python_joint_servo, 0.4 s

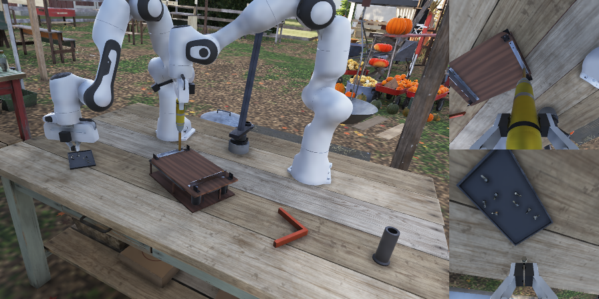R joints -10 17 -3 138 9 26 -40, 542 -468 88, 0 6 -100, -33 94 5, 2. L joints 49 5 15 121 -2 55 17, 302 -139 277, 0 1 -100, -75 -66 -1, 34. Camera 1263 511 648, -82 -38 -43, -45 89 8
right.servo_j([-0.166, 0.305, -0.052, 2.405, 0.165, 0.452, -0.704])
right.gripper.move(0.002)
left.servo_j([0.863, 0.085, 0.262, 2.115, -0.031, 0.952, 0.295])
left.gripper.move(0.034)

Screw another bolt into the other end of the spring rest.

right.servo_j([-0.122, 0.276, -0.067, 2.366, 0.336, 0.561, -0.291])
right.gripper.move(0.000)
left.servo_j([0.862, 0.086, 0.261, 2.127, -0.027, 0.935, 0.292])
left.gripper.move(0.000)
